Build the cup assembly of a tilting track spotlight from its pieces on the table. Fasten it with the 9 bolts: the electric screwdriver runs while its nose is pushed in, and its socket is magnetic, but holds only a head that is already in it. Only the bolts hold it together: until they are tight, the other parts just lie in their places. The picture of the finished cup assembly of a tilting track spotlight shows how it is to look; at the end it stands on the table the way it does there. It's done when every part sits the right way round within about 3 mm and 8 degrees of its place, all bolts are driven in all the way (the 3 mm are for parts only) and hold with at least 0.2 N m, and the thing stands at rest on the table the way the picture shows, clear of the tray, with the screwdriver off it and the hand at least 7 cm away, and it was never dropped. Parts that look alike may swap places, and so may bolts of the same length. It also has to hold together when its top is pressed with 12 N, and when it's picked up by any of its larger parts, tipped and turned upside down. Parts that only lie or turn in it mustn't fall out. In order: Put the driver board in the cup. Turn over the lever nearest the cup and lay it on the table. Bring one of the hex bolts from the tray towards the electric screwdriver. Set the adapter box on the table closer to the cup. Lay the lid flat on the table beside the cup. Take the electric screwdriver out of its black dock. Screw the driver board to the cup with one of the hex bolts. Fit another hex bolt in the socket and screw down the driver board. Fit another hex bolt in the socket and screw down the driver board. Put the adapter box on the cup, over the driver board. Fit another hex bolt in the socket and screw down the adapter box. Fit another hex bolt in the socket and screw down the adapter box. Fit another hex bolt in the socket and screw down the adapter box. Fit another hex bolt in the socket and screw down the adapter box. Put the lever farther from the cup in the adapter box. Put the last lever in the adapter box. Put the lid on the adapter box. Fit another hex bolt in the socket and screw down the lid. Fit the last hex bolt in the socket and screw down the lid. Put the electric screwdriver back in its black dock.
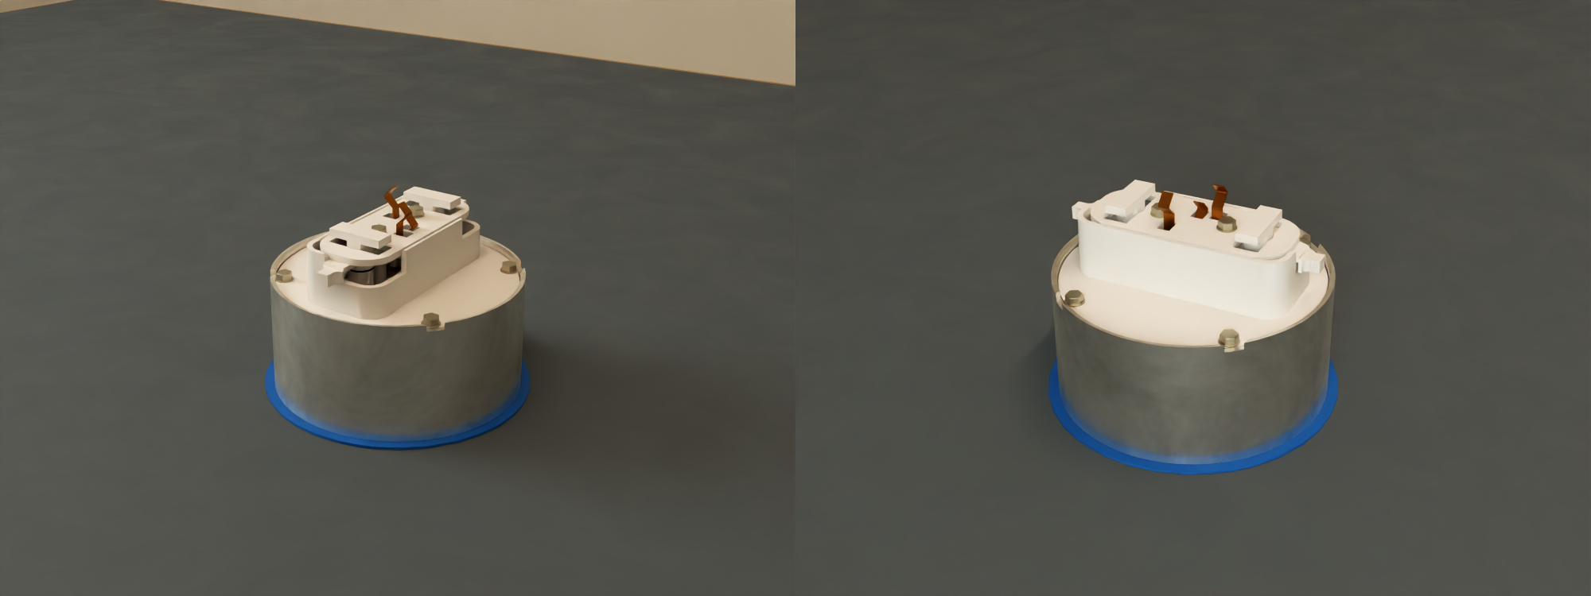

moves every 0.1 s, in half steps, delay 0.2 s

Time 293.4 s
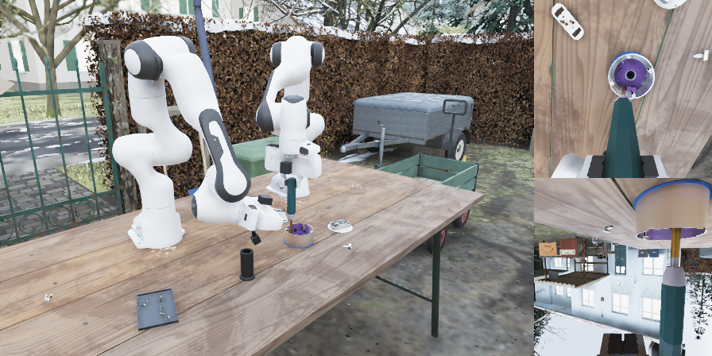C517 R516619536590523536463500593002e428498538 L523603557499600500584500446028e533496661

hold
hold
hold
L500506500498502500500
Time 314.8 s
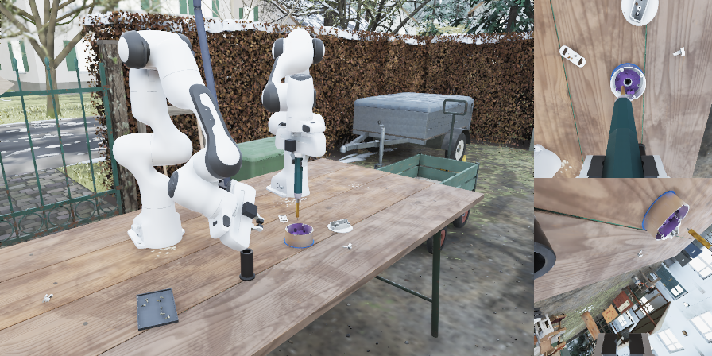C517 R497616504575559529519438576009e421494550 L531590567500600498568499427028e536492678

R452514437531544544500 L502536506502500500500
R450516439529548544500 L500524500
R443520442527550544500 L502514498
R442520440524552542500
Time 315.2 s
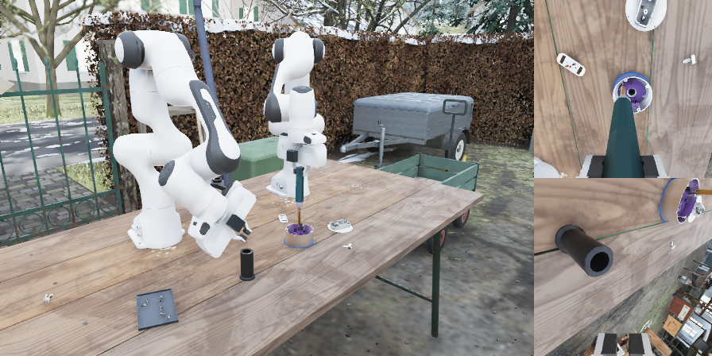C517 R487619490561576524562436545009e419494547 L531598569500600499568500427028e536492675

R441524442522552539500
R439528446520554539500
R435532450516558539500
R431536454512560537500
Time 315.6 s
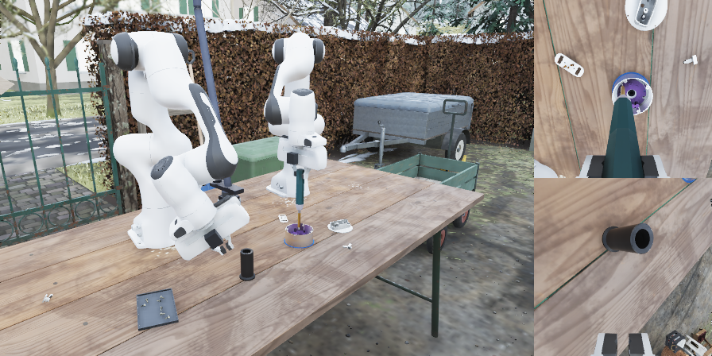C517 R474624477544588517589455504009e418495542 L532599569500600499568500427028e536493675

R430540458510560535500
R430544460506560534500
R430546460502562534500
R428552460500562532500
